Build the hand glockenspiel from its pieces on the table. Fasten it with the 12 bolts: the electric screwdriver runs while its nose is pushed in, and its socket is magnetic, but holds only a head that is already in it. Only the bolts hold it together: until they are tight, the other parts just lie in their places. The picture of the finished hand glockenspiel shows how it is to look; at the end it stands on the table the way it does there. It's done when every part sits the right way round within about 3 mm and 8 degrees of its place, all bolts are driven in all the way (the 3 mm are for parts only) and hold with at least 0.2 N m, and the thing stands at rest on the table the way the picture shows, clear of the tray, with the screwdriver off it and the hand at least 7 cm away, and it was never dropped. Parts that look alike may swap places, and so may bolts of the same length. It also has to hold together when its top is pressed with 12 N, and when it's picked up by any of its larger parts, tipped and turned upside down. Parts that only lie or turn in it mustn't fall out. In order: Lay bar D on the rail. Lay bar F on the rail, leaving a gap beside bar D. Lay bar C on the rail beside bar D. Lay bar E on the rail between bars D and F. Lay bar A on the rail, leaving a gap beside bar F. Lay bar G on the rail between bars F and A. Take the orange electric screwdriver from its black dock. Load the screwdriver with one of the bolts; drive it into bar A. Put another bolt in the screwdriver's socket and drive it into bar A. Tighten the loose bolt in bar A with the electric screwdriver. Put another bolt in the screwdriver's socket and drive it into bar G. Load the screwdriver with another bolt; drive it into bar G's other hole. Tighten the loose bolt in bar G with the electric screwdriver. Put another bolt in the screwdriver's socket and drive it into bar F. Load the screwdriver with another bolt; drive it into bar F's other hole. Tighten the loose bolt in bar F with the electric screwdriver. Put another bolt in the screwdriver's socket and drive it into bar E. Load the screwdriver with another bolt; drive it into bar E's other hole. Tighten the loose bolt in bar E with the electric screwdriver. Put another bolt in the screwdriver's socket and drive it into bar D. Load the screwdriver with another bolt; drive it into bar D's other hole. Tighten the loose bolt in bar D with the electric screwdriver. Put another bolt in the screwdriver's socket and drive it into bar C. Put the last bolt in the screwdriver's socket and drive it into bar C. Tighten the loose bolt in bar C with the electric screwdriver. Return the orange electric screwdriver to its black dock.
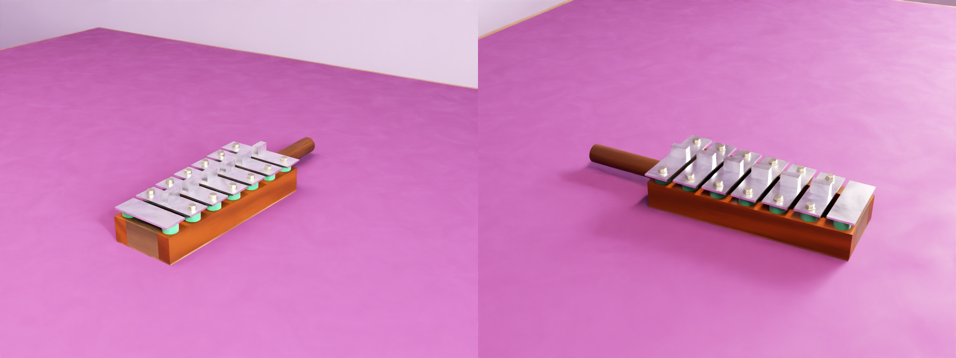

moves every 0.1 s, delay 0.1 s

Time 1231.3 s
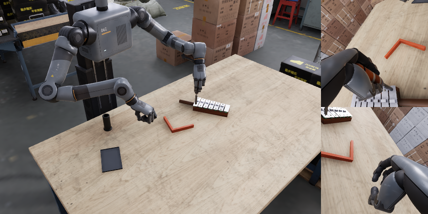C536 R481717510499600500598501480003t517533607i525560609m506544575r487541567e368678518 L551710578500600503493497600020t517473623i525437625m506435625r486457556e510677678

L499500500i500515495
Li500515495
Li500515495
L500500500i500515495
L501500500i500515495
Li500515495
L500500501i500515495
Li500515495
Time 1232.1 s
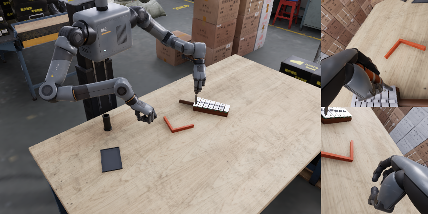C536 R481717510499600500598501480003t517533607i525560609m506544575r487541567e368678518 L551710578500600503493497600020t517473623i525437625m506435625r486457556e510677678

L499499501i500515495
Li500515495
L499499499i500515495
Li500515495
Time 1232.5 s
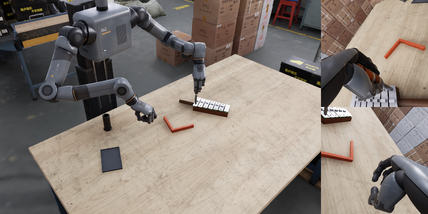C536 R481717510499600500598501480003t517533607i525560609m506544575r487541567e368678518 L550710578500600503493497600020t517473623i525437625m506435625r486457556e510677679

L501499499i500515495
Li500515495
L500500500i500515495
Li500515495
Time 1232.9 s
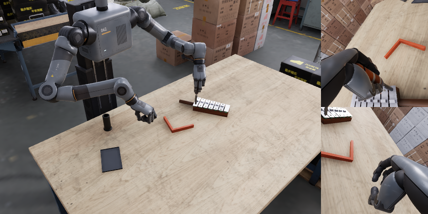C536 R481717510499600500598501480003t517533607i525560609m506544575r487541567e368678518 L550710578499600503493497600020t517473623i525437625m506435625r486457556e510677678

Li500515495
Li500515495
Li500515495
Li500515495
Li500515495
Li500515495
Li500515495e510484510
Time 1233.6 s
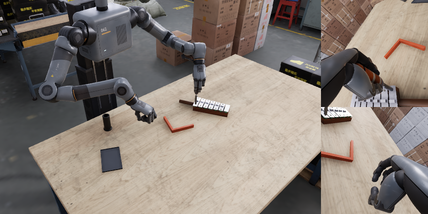C536 R481717510499600500598501480003t517533607i525560609m506544575r487541567e368678518 L550711578499600503493497600020t517473623i525437625m506435625r486457556e510677678

Li500515495
Li500515495
Li500515495
Li500515495
Li500515495
Li500515495
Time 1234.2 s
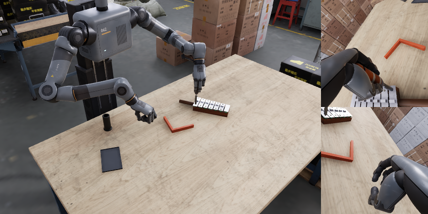C536 R481717510499600500598501480003t517533607i525560609m506544575r487541567e369678518 L550711578500600503493497600020t517473623i525437625m506435625r486457556e513673681

Li500515495
Li500515495
Li500515495
Li500515495
Li500515495
Li500515495
Li500515495
Li500515495
Li500515495
Li500515495
Li500515495
Li500515495
Li500515495
Li500515495
Li500515495
Li500515495
Li500515495
Li500515495
Li500515495
L500500500i500515495
L500501501i500515495
L500503501i500515495
L500504500i500515495
L500505500i500515495
L500506500i500515495
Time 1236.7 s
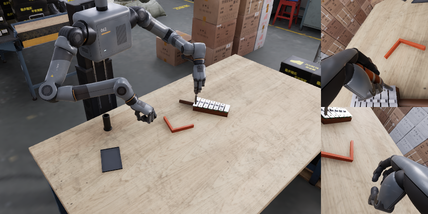C536 R481717510499600500598501480003t517533607i525560609m506544575r487541567e368678518 L550711578500600502493498600020t517473623i525437625m506435625r486457556e513673681

Li500515495
Li500515495
L501505501i500515495
Li500515495
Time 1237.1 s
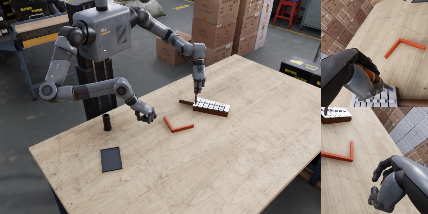C536 R481717510500600500598501480003t517533607i525560609m506544575r487541567e368678518 L550711578500600503493497600020t517473623i525437625m506435625r486457556e513673681

Li500515495
L500505501i500515495
L499505501i500515495
L499505500i500515495
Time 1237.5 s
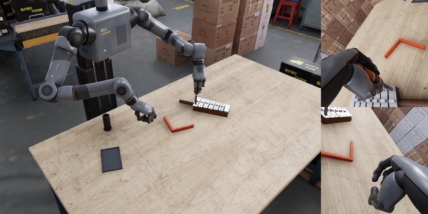C536 R481717510500600500598501480003t517533607i525560609m506544575r487541567e368678518 L550712578500600502493498600020t517473623i525437625m506435625r486457556e513673681

Li500515495
L501505500i500515495
Li500515495
Li500515495
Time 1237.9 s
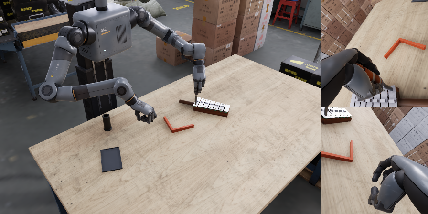C536 R481717510500600500598500480003t517533607i525560609m506544575r487541567e368678518 L550712578500600503493497600020t517473623i525437625m506435625r486457556e513673680

Li500515495
Li500515495
L500503500i500515494
L500501500i500515494
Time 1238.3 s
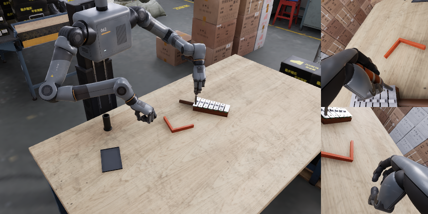C536 R481717510499600500598501480003t517533607i525560609m506544575r487541567e368678518 L550712578500600503493497600020t517473623i525437625m506435625r486457556e513673680

L500500501i500515495
L500499501i500515495
L500499500i500515495
Li500515495
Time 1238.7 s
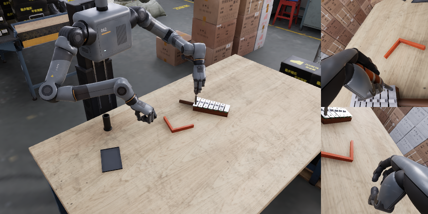C536 R481717510499600500598501480003t517533607i525560609m506544575r487541567e368678518 L550711578500600503493497600020t517473623i525437625m506435625r486457556e513673681

Li500515495
Li500515495
Li500515495
Li500515495
Li500515495
Li500515495
Li500515495
Li500515495
Li500515495
Li500515495
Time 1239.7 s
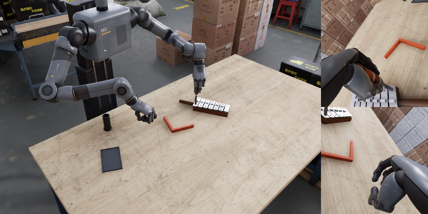C536 R481717510499600500598501480003t517533607i525560609m506544575r487541567e368678518 L550711578500600503493497600020t517473623i525437625m506435625r486457556e513673681

Li500515495
Li500515495
Li500515495
Li500515495
Li500515495
Li500515495
Li500515495
Li500515495
Li500515495
Li500515495
Li500515495
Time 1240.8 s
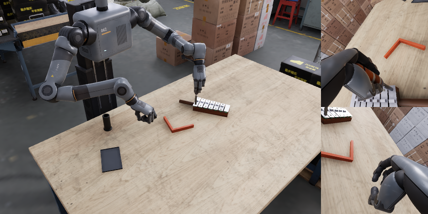C536 R481717510499600500598501480003t517533607i525560609m506544575r487541567e368678518 L550711578500600503493497600020t517473623i525437625m506435625r486457556e513673681

Li500515495
Li500515495
Li500515495
Li500515495
Li500515495
Li500515495
Li500515495
Li500515495
Li500515495
Li500515495
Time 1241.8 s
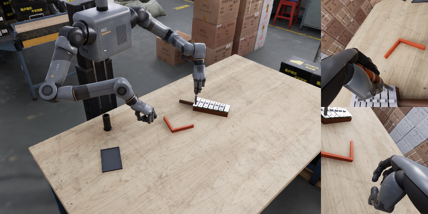C536 R481717510499600500598501480003t517533607i525560609m506544575r487541567e368678518 L550711578500600503493497600020t517473623i525437625m506435625r486457556e513673681

Li500515495
L500501501i500515494
L501505501i500515494
L502509501i500515495
L502512501i500515495
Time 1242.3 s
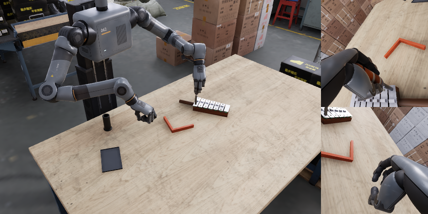C536 R481717510500600500598500480003t517533607i525560609m506544575r487541567e368678518 L551712578500600502493498600020t517473623i525437624m506435625r486457556e513673681

L502511501i500515495
L502512502i500515495
Li500515495m500517492
L501513502i499517494m500516493
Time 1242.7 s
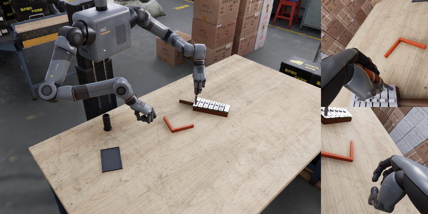C536 R481716510500600500598500480003t517533607i525560609m506544575r487541567e368678518 L551713578500600502493498600020t518473623i525437625m506436624r486457556e513673680

L501514501
hold
hold
L502514502
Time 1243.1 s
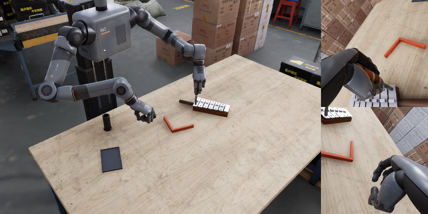C536 R481716510500600500598500480003t517533607i525560609m506544575r487541567e368678518 L551713578500600502493498600020t518473623i525437624m506436624r486457556e513673680

hold
hold
L501514502
hold
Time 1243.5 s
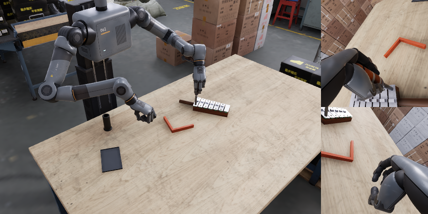C536 R481717510500600500598500480003t517533607i525560609m506544575r487541567e368678518 L551713578500600502493498600019t525473623i525436625m506438624r486457556e513673680

L500514502
L499515502t495468488
hold
hold
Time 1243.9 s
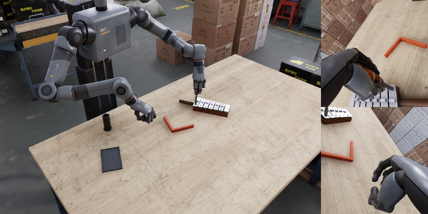C536 R481716510500600500598500480003t517533607i525560609m506544575r487541567e368678518 L551713578501600502493498600020t522473623i525437624m506437624r486457556e512673680

L500514502501501501500
L499515501
L498515501
L498515501
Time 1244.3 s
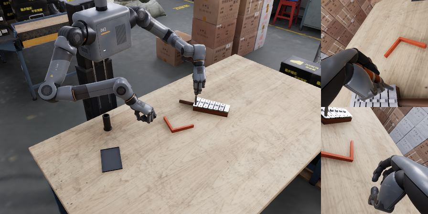C536 R481716510500600500598500480003t517533607i525560609m506544575r487541567e368678518 L551713578501600502493498600020t521474623i525437624m506437624r486457556e513673680

Lt500467487
hold
hold
Le502494505
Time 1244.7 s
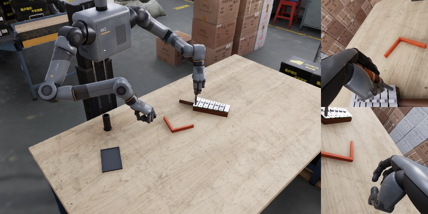C536 R481716510500600500598500480003t517533607i525560609m506544575r487541567e369678518 L551713578501600502493498600020t521474623i525438624m506437624r486457556e512673680

hold
hold
hold
hold
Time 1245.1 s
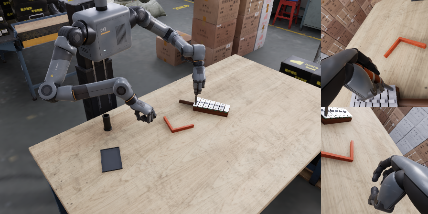C536 R481716510500600500598500480003t517533607i525560609m506544575r487541567e368678518 L551713577501600502494498600020t520474623i525438624m506437624r486457556e514671681

hold
hold
hold
hold
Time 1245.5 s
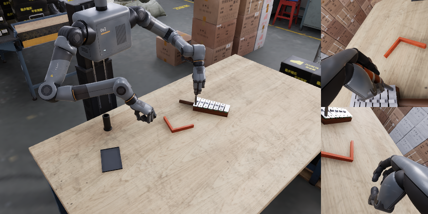C536 R481716510500600500598500480003t517533607i525560609m506544575r487541567e368678518 L551713577501600502494498600020t520474623i525438624m506437624r486457556e514671681

hold
hold
hold
hold
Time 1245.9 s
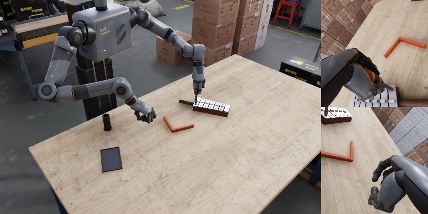C536 R481716510500600500598500480003t517533607i525560609m506544575r487541567e368678518 L551713577501600502494498600020t520474623i525438624m506437624r486457556e514671681

hold
hold
hold
hold
